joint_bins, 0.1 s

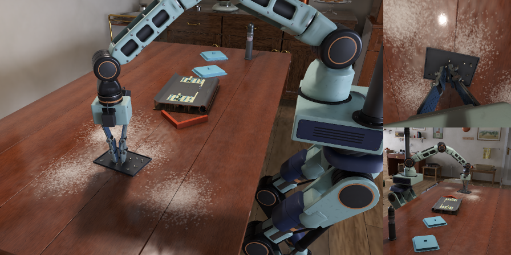R joints -18 58 16 73 -20 52 112, 574 277 24, 2 -3 -100, -95 -31 0, 10. Torso joints 316. Base. Camera 107 933 554, 30 -82 -49, -94 -34 0

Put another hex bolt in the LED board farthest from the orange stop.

128 129 128 127 128 130 127 19 128 128 128 128
